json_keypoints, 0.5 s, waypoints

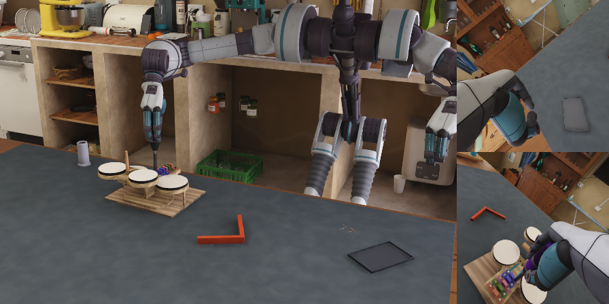R 653 -455 964, 6 2 -100, 94 34 6, 24, tips 22 37 153, 34 80 155, 9 83 154. L 690 400 1036, 0 0 -100, -99 17 0, 0, tips 24 -44 134, 27 -72 135, 9 -54 93. Base. Camera 2017 472 1547, -84 -41 -37, -44 90 0
{"right": {"points": [646.2, -457.4, 1083.4, 632.4, -462.3, 962.3, 674.0, -447.2, 965.0], "thumb": [21.7, 36.6, 152.5], "index": [33.7, 80.0, 154.7], "middle": [9.4, 82.5, 153.8]}, "left": {"points": [689.7, 400.0, 1156.0, 680.0, 402.0, 1036.0, 699.7, 398.6, 1036.0], "thumb": [24.5, -44.0, 133.5], "index": [27.0, -72.2, 135.4], "middle": [8.7, -54.3, 92.5]}, "base": [0.0, 0.0, 0.000]}

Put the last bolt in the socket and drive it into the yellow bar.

{"right": {"points": [646.5, -459.7, 1086.1, 638.9, -462.5, 965.5, 666.6, -452.5, 967.1], "thumb": [21.7, 61.5, 144.5], "index": [31.6, 72.0, 152.6], "middle": [8.1, 65.7, 146.9]}, "left": {"points": [689.5, 400.2, 1156.1, 679.8, 402.1, 1036.1, 699.5, 398.7, 1036.2], "thumb": [24.7, -44.4, 132.8], "index": [27.0, -71.6, 135.2], "middle": [8.7, -54.3, 92.6]}, "base": [-0.1, 0.0, 0.000]}
